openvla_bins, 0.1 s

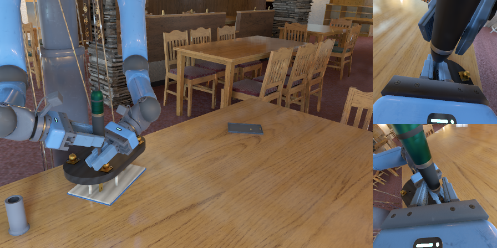R -230 30 853, 76 17 62, 46 53 -71, 37. L -241 101 882, -58 65 -49, -80 -34 49, 14. Base. Camera 573, 3 -92 -38

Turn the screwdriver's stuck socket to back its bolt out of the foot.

127 128 129 128 128 128 99 128 128 128 127 123 124 0 128 128 128
